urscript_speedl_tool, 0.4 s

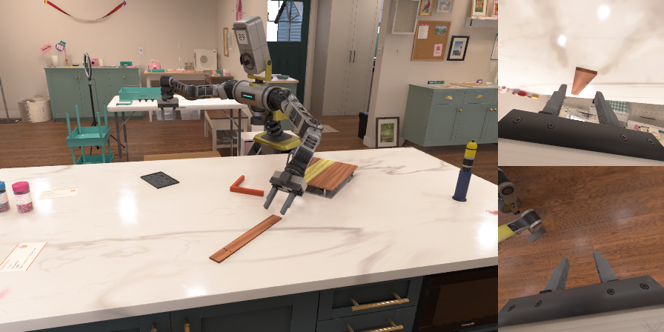R -435 447 1962, 1 100 -1, -96 0 -28, 46. L 94 516 1039, -47 62 -63, 80 0 -59, 52. Base. Camera 559, 1 34 94, 100 -2 0

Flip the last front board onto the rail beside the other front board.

speedl(in_tool([0.000, 0.000, 0.000, 0.00, 0.00, 0.00]), a=5) # right
rq_move(148) # right
speedl(in_tool([0.037, 0.000, 0.051, 0.01, 0.00, 0.00]), a=5) # left
rq_move(134) # left
set_base([0.000, 0.000, 0.000])
